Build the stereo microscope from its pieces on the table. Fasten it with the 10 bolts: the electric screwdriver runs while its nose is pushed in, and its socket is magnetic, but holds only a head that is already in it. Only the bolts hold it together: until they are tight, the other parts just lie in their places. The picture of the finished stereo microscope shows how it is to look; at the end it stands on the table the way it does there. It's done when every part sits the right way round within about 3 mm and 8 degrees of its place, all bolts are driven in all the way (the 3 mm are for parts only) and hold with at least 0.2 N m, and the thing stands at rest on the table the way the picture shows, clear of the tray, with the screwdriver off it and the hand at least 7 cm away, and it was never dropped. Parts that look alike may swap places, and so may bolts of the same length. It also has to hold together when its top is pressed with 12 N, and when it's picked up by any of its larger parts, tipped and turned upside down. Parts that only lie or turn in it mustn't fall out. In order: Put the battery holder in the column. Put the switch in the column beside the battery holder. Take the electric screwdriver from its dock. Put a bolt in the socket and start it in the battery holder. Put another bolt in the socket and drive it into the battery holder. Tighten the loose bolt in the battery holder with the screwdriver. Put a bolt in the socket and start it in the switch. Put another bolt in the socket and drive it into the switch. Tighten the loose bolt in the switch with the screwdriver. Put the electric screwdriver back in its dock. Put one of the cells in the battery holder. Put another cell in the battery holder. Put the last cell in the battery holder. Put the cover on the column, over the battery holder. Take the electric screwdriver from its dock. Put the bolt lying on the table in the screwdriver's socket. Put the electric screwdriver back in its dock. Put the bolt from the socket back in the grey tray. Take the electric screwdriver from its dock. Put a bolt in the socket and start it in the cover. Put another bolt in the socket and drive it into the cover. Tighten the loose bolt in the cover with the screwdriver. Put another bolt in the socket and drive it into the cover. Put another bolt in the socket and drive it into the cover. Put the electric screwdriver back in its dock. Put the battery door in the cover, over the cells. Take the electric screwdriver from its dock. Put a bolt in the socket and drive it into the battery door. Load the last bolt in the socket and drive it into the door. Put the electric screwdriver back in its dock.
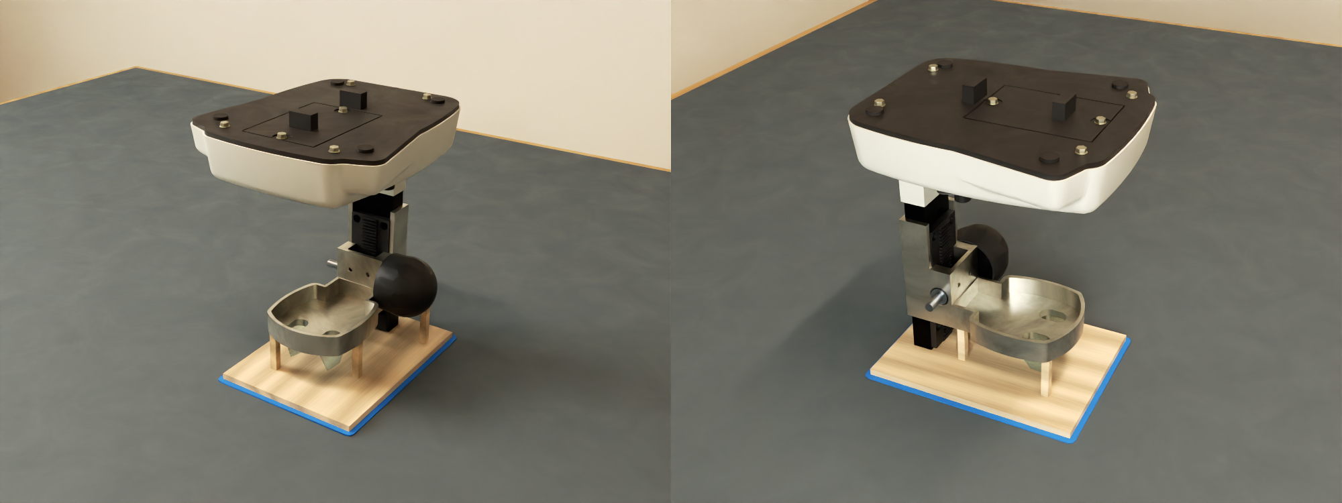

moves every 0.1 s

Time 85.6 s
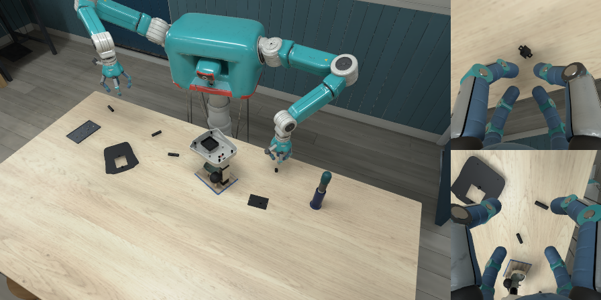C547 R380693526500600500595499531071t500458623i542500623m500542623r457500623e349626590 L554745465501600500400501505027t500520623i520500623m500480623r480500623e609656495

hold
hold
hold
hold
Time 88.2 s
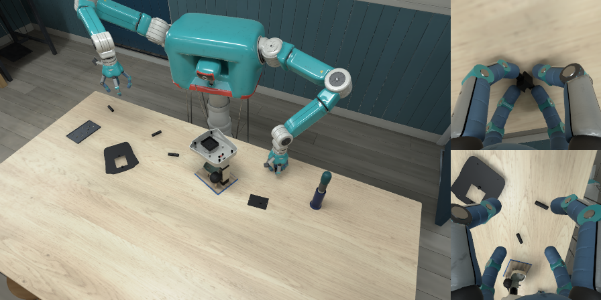C547 R380693526500600500595499531071t500458623i542500623m500542623r457500623e349626590 L553764465501600500400501496021t500518623i518500623m500483623r482500623e605667491

Lt500496500i501500500m500505500r499500500
L501499501t500496500i501500500m500505500r499500500
Lt500496501m500505500
Lt500496501m500506500
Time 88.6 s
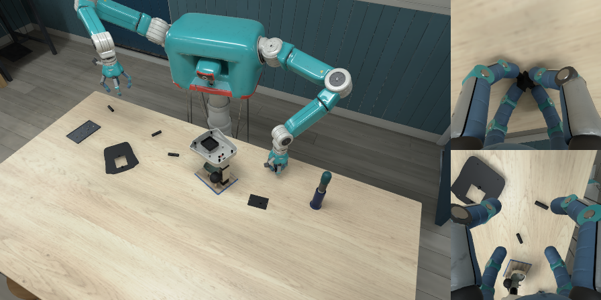C547 R380693526500600500595499531071t500458623i542500623m500542623r457500623e349626590 L554764465501600500400501496012t500513623i519500623m500487624r481500623e606667491

Lt500495500i499500500m500501500
Lt500498499i498500499m500503499r502500499
Lt500495497i492500497m500509495r508500497
Lt500492495i487500494m500515492r513500494
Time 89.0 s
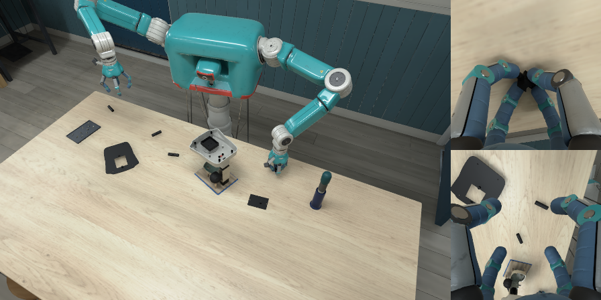C547 R380693526500600500595499531071t500458623i542500623m500542623r457500623e349626590 L554764465500600500400500496010t500511624i519500623m500488624r482500623e606667491

Lt500489494i485500493m500518490r515500493
Li487500494m500517490
Lt500489494i492500497r508500497
Lm500517490
hold
Lm500518489
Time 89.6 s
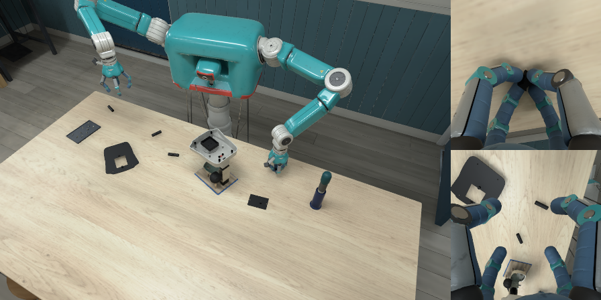C547 R380693526500600500595499531071t500458623i542500623m500542623r457500623e349626590 L554764465501600500400501496007t500511623i514500621m500490624r487500621e606667491

hold
hold
hold
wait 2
Lt500489493i493500497
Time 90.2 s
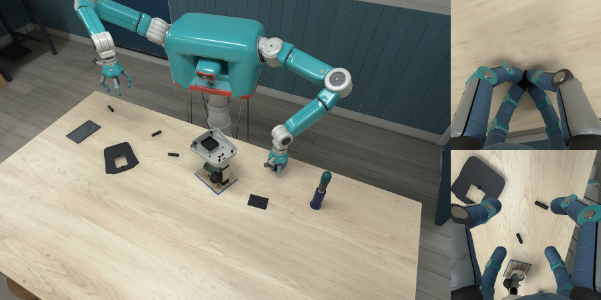C547 R380693526500600500595499531071t500458623i542500623m500542623r457500623e349626590 L554764465501600500400501496007t500511623i514500621m500490624r487500621e606667491

hold
Lm500519488
hold
Lr507500497
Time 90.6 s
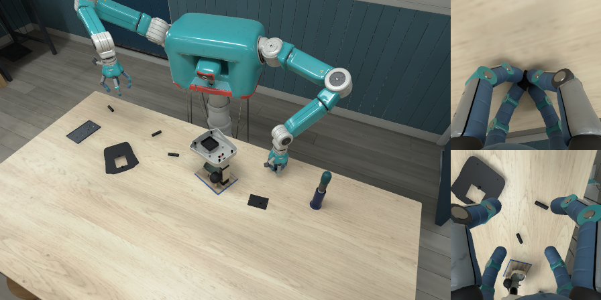C547 R380693526500600500595499531071t500458623i542500623m500542623r457500623e349626590 L554764465501600500400501496007t500511623i514500621m500490624r487500621e606667491

hold
hold
Li493499498
Li493499498
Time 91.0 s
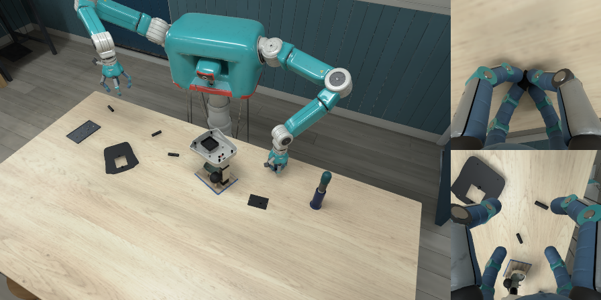C547 R380693526500600500595499531071t500458623i542500623m500542623r457500623e349626590 L554764465501600500400501496007t500511623i514500621m500490624r487500621e606667491

Li494499498
Li494499497m500519487r507499497
Li494499497r507499497
Li494499498m500519488
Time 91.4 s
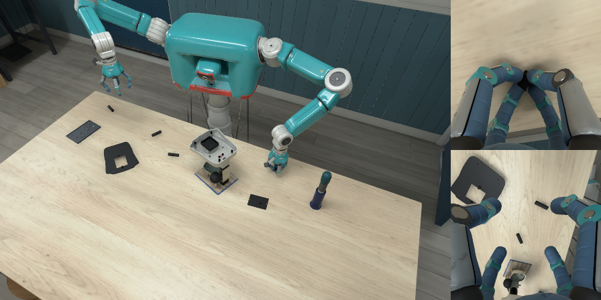C547 R380693526500600500595499531071t500458623i542500623m500542623r457500623e349626590 L554764465501600500400501496007t500511623i514500621m500490623r487500621e606667491

Lt500488493i494499498
Li494499498r507499498
Li494499498r506499498
Lt500489494i494499498r506499498
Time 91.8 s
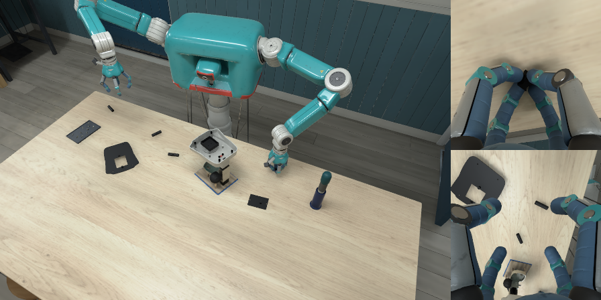C547 R380693526500600500595499531071t500458623i542500623m500542623r457500623e349626590 L554764465501600500400501496007t500510623i514500621m500490623r487500621e606667491

Li494499498r506499498
Li494499498r506499498
L500498500t500488493i494499498r506499498
L500493500i494499498r506499497
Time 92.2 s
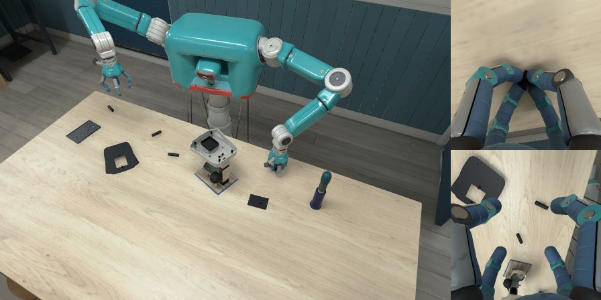C547 R380693526500600500595499531071t500458623i542500623m500542623r457500623e349626590 L554764465501600500400501496007t500511623i513500622m500490623r487500622e606667491

L500486500i494499498m500519487r506499497e501490501
L498477501499501500500i494499498r506499497
L493468500499502500500i494499498r506499498
L486461498500505500500i495499498r506499498
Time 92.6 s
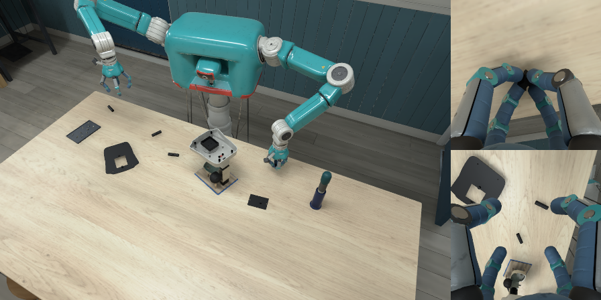C547 R380693526500600500595499531071t500458623i542500623m500542623r457500623e349625590 L553757465501600499400501497007t500511623i513500622m500490623r487500621e607661492

L480456495500508500500i495499498r506499498
L475455495500510500500i495499498r506499498
L473454495501511500500i495499498m500520487r506499498
L471453495501512500500i495499498r506499498
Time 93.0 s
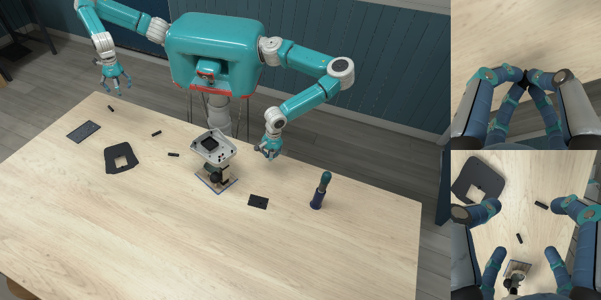C547 R380693526500600500595499531071t500458623i542500623m500542623r457500623e349625590 L542736462500600499401500512007t500511623i513500622m500490623r487500622e604655490

L470453493500512500500i495499498r506499497e482483488
L467455493500513500500i495499498r506499497
L463458493500515500500i495499498r506499497
L460462492500516500500i495499498r505499498
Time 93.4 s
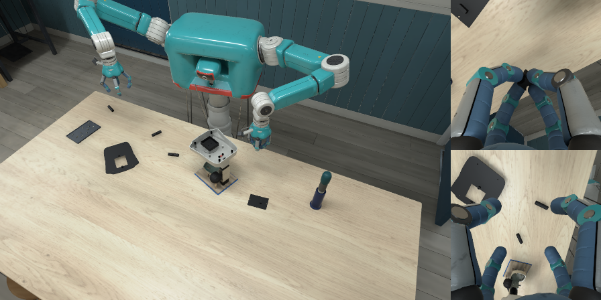C547 R380693526500600500595499531071t500458623i542500623m500542623r457500623e349626590 L528717459500600499405500532007t500511623i513500622m500490623r487500622e595648484

L457468491500517500500i495499498r505499498
L453477490500518500500i495499498r505499498
L451486490500519500500i495499498r505499498
L452493491500520500500i495499498r505499498e454500483
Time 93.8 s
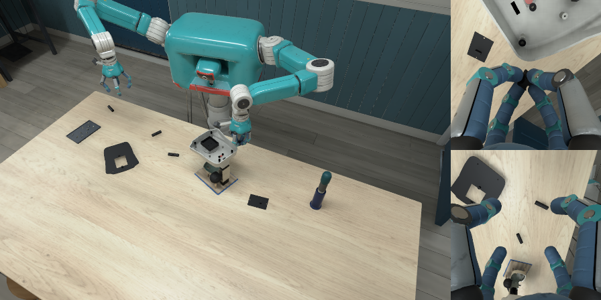C547 R380693526500600500595500531071t500458623i542500623m500542623r457500623e349626590 L510708455500600500415500553007t500511623i513500622m500490623r487500622e577647475

L457497493500518500500i495499498r505499498
L467498495499513500500i495499498r505499498
L480499498499508501500i495499498r505499498
L491498499500504501500i495499498r505499498
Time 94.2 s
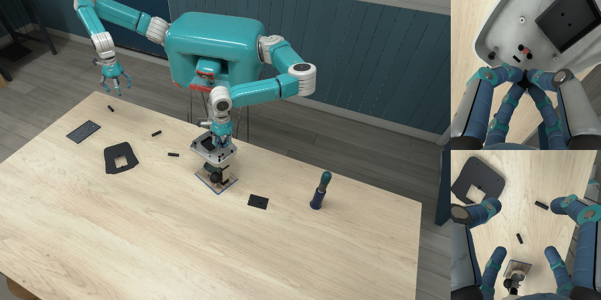C547 R379693526500600500595499531071t500458623i542500623m500542623r457500623e349625589 L494707452501600500430501571007t500511623i513500622m500490623r487500622e563648471

Li495499498r505499498
Li495499498r505499498
Li495499498r505499498
Li495499498r505499498
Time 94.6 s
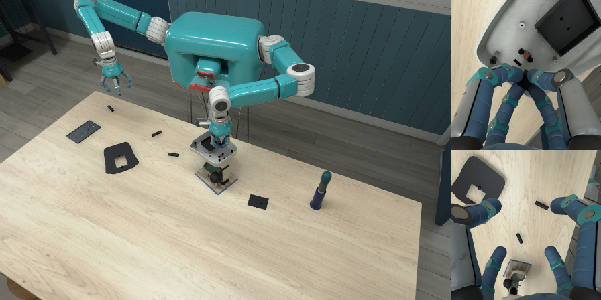C547 R380693526500600500595499531071t500458623i542500623m500542623r457500623e349625589 L492707452500600500431500573007t500511623i513500622m500490623r487500622e562648470

Li495499498r505499498
Li495499498r505499498
Li495499498r505499498
Li495499498r505499498
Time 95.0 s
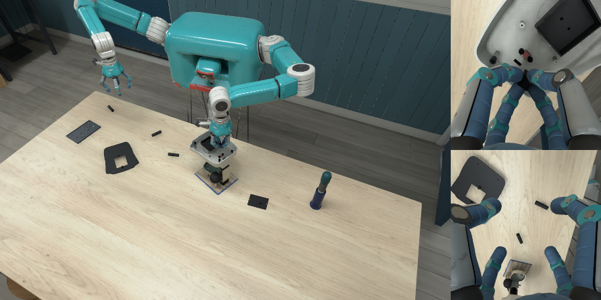C547 R380693526500600500595499531071t500458623i542500623m500542623r457500623e349625589 L492707452500600500431500573007t500511623i513500622m500490623r487500622e563648470

Li495499498r505499498
Li495499498r505499498
Li495499498r505499498
Li495499498r505499498
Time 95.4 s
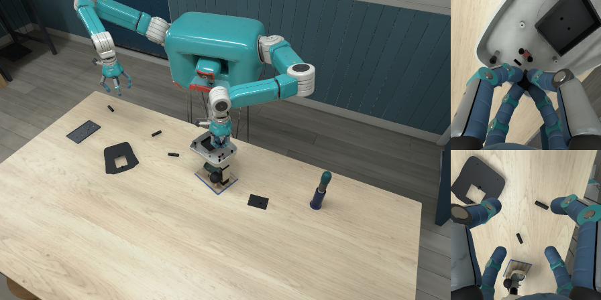C547 R380693526500600500595499531071t500458623i542500623m500542623r457500623e349625589 L492707452500600500431500573007t500511623i513500622m500490623r487500622e563648470

Lt500487493i495499498r505499498
Li495499498r505499498
Lt500488493i495499498r505499498
Li495499498r505498498
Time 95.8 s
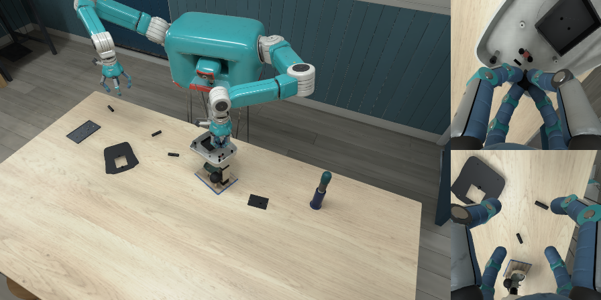C547 R380693526500600500595499531071t500458623i542500623m500542623r457500623e349625589 L492707452500600500431500573007t500510623i513500622m500490623r487500622e563648470

Li495499498r505498498
Li495499498r505498498
Li495499498r505498498
Li495499498r505498498
